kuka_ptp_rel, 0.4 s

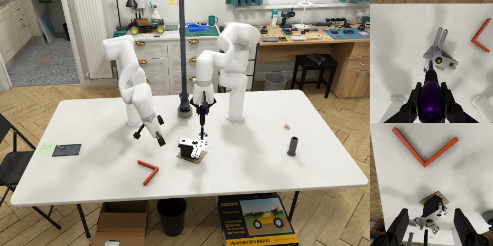R joints -46 6 62 120 14 59 78, 497 -160 955, -10 27 -96, -94 -35 0, 80. L joints 25 -5 9 109 1 75 -146, 437 68 1073, 2 -1 -100, -1 -100 1, 35. Camera 1769 -90 1938, -82 4 -58, 6 100 -2

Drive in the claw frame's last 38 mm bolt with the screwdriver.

L: PTP_REL {A1 -0.06, A2 -0.10, A3 -0.09, A4 0.41, A5 -0.02, A6 -0.32, A7 -0.07}
L: GRIP(0.0)
